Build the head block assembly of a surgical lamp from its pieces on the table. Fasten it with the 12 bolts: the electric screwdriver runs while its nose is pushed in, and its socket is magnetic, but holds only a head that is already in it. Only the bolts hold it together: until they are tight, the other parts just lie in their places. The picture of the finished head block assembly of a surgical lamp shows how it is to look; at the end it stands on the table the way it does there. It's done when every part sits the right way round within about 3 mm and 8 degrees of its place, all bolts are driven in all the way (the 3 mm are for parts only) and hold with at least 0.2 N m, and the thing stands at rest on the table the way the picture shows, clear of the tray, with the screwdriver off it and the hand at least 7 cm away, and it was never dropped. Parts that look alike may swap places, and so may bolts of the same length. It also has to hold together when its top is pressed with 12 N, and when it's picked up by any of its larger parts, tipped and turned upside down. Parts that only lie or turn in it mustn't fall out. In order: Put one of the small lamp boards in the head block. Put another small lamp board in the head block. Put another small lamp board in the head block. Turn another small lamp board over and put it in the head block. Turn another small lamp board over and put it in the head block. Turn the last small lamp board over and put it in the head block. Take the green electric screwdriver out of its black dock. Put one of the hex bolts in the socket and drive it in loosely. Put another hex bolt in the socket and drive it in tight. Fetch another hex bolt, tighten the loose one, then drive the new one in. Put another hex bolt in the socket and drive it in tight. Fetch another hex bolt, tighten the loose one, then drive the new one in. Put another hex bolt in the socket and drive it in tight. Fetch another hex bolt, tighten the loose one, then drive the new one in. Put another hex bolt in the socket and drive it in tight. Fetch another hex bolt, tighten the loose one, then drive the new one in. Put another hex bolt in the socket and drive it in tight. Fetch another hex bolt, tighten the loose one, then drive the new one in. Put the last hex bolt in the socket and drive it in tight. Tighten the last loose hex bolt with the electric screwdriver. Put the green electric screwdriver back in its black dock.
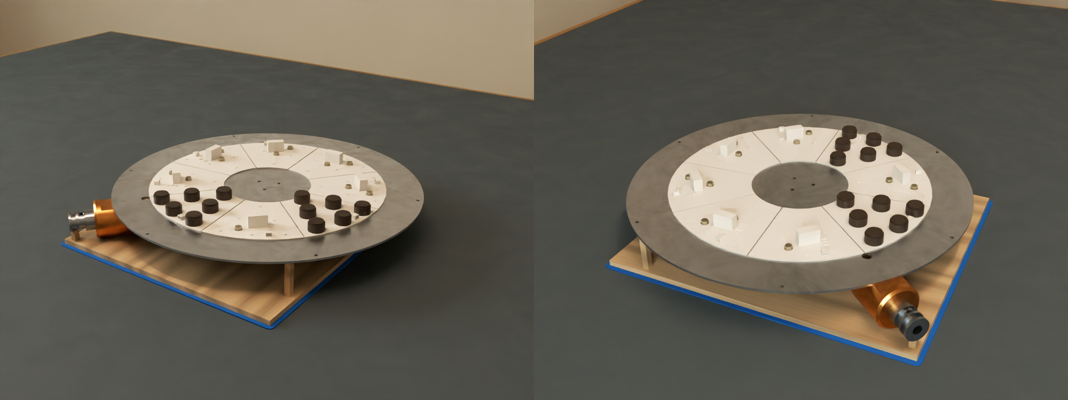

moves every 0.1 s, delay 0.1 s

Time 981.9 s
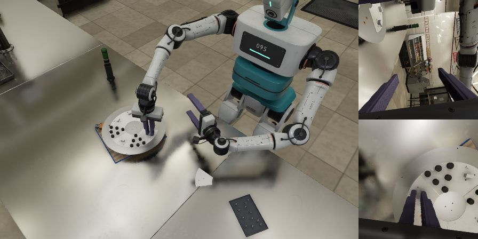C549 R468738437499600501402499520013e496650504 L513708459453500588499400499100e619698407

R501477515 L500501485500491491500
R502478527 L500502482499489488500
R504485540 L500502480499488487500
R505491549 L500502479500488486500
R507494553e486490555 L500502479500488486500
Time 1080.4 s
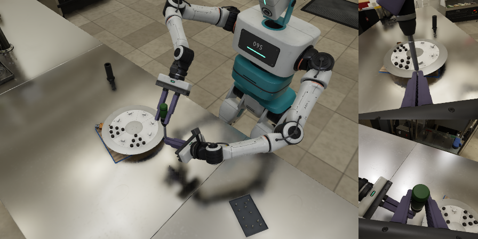C549 R484687412468571438411500546030e495631529 L488724417433547557565500576002e606687400

R500500501
hold
R500501500
R501501499500496500500
R502500499500489500500
R503500499500486500500
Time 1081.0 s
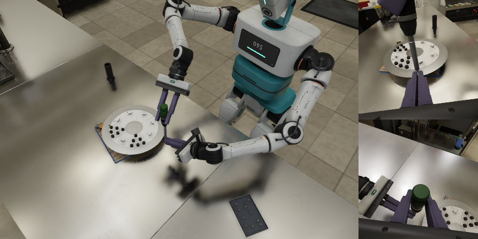C549 R484687412471571436409500541030e495632529 L488725417433547557565499576002e606687400

R503500499500485500500
R503500499500485500500
R503500500499485500500
R503500500500485500500
R504500500500485500500
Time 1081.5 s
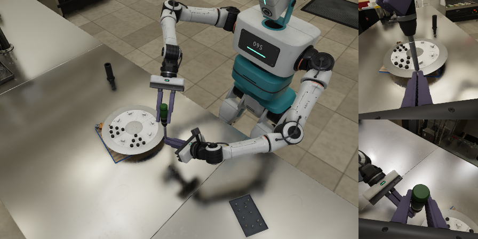C549 R486687412491571430401500514030e492637534 L488725417433547557565500576002e606687400

R504501500500485500500
R504501500500485500500
R504500500500485500500
R504500500500485500500
R503500501500485500500
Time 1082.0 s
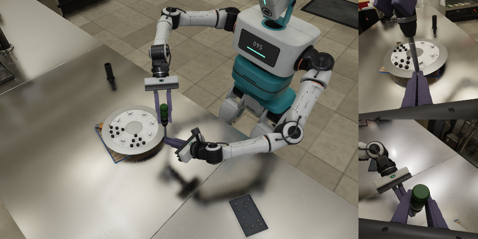C549 R488688412511571431401500485030e491644534 L488724417433547557565500576001e606687400

R503500501500485500500
R503500501500485500500
R503499501501485500500
R503499501501485501500
R503500502500486501500
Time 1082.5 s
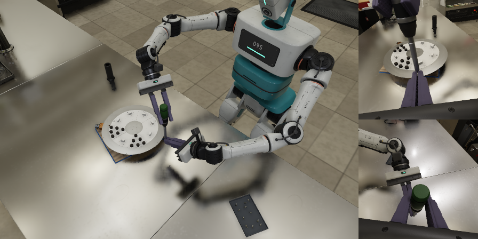C549 R490688412531571437410500457030e492650526 L488724418433547557565500576002e606687400

R502500502500490500500
hold
hold
hold
hold
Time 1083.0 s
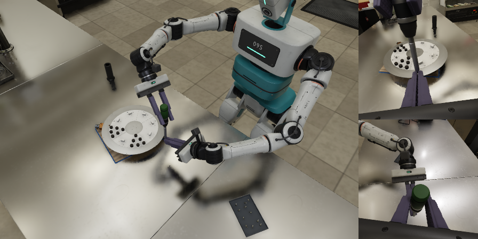C549 R490688412538571441416500446030e494651521 L488724417433547557565500576001e606687400

hold
hold
hold
hold
hold
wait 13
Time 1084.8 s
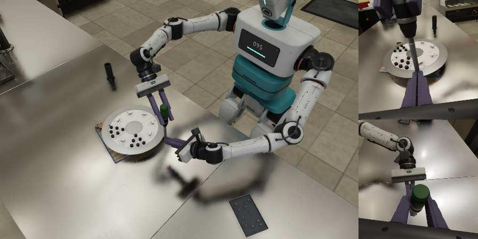C549 R490688412538571441416500446030e494651521 L488724417433547557565500576001e606687400

hold
hold
hold
hold
hold
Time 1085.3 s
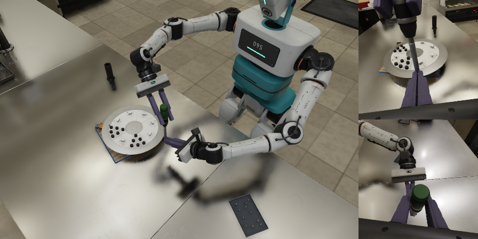C549 R490688412538571441416500446030e494651521 L488724418433547557565500576001e606687400

hold
hold
hold
hold
hold
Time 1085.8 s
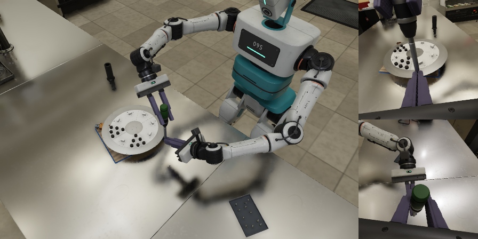C549 R490688412538571441416500446030e494651521 L488724417433547557565500576001e606687400

hold
hold
hold
hold
hold
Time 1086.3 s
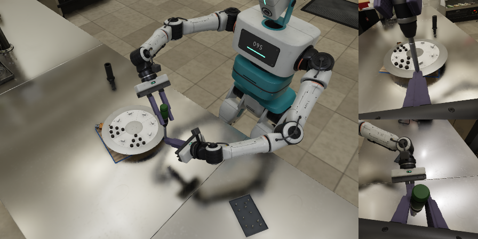C549 R490688412538571441416500446030e494651521 L488724417433547557565500576000e606687400

hold
hold
hold
hold
hold
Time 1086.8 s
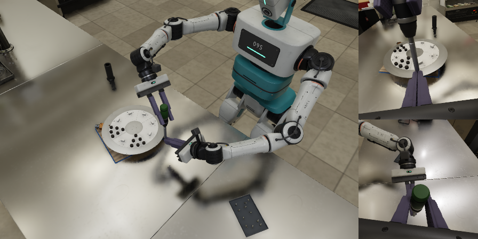C549 R490688412538571441416500446030e494651521 L488724417433547557565500576001e606687400

hold
hold
hold
hold
R501499500
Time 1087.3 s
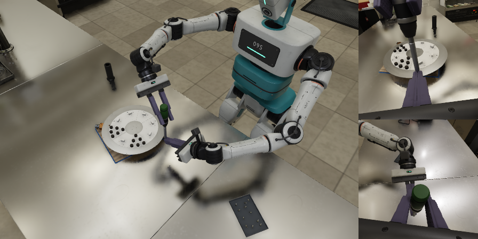C549 R490688412538571441416500446030e494651521 L488724417433547557565500576000e605687400

hold
hold
hold
hold
hold
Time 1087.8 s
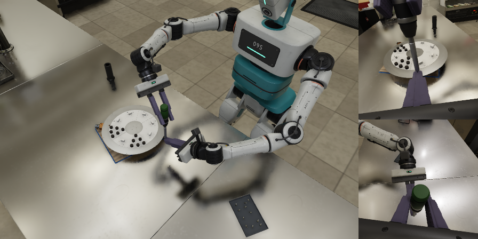C549 R491688412537571441416500446030e494650521 L488724417433547557565500576000e606687400

hold
hold
hold
hold
hold
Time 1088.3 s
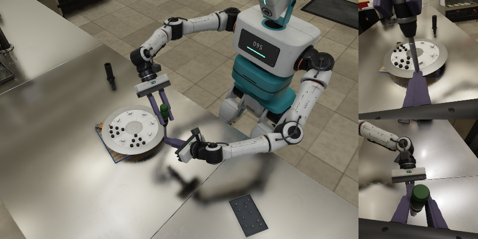C549 R490688412537571441416500446030e494650521 L488724417433547557565500576000e606687400

hold
hold
hold
hold
hold
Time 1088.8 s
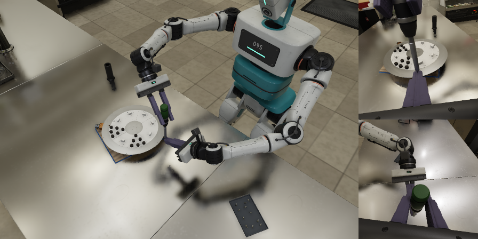C549 R491688412537571441416500446030e494650521 L488724417433547557565500576000e606687400

hold
hold
hold
L500500500500500500514
L500500500500500500509
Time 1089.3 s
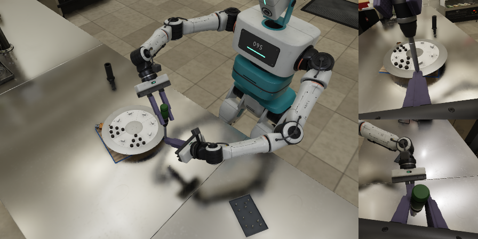C549 R491688412537571441416500446030e494650521 L488724417433547557565500576000e606687400

L500500500
hold
hold
hold
R500498501 L501500499
R499493501 L506498495500499499500
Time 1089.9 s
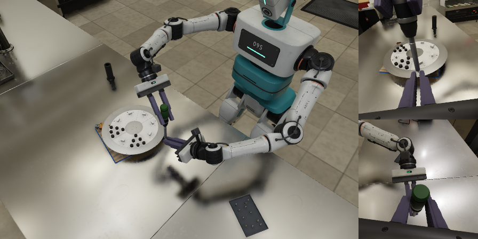C549 R491688412538571441416500446030e494650521 L488724417433547558565500576008e605687400

R495490504500501500500 L512497489500498498500
R485497513500503500500 L518500484500496495500
R474507522499505500500 L522503480500492491500
R467514528499506500500 L523504479500490488500e523486483
R466516530500507500500 L524505479500489487500
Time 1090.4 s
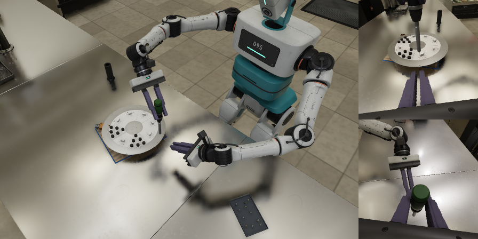C549 R482688419534571438413500451030e492651526 L497725409433554551557493582008e613685395

R467517528500507500500 L524506477500488486500
R471518524500506500500e495506522 L524506477500489486500
R481520517 L524506478500489486500
R490520509500502500500 L525507479501488486500
R497519503 L526506479501488486500
